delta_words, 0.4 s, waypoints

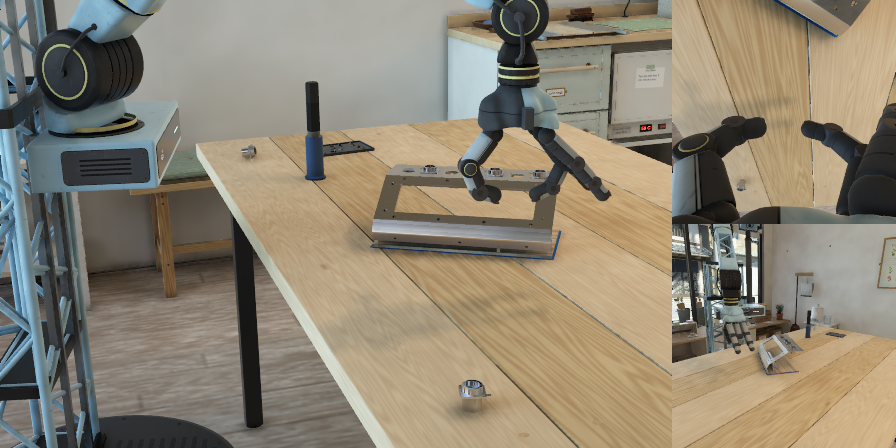R 258 432 1443, -1 100 -1, 100 1 8, 42, tips 0 -34 158, 30 125 157, 0 32 160, -30 125 157. Camera 579, -1 31 95, 100 3 0

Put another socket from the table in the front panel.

R left 31 down 12 near 89 cw 35 close 1t500500500i500499501m500500500r500499501
